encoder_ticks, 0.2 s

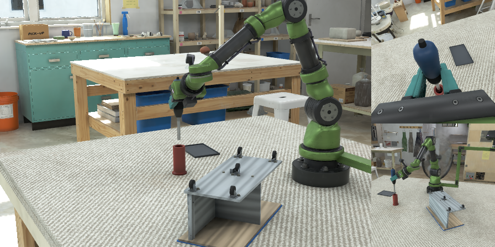R joints 19 16 8 111 -91 83 -82, 341 -267 227, -12 -84 -53, -99 14 0, 33. Camera 1087 1149 540, -46 -85 -23, -88 48 -2
2268,2231,2134,3309,1015,2988,1111,33

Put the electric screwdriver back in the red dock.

2267,2232,2134,3311,1013,2987,1115,0
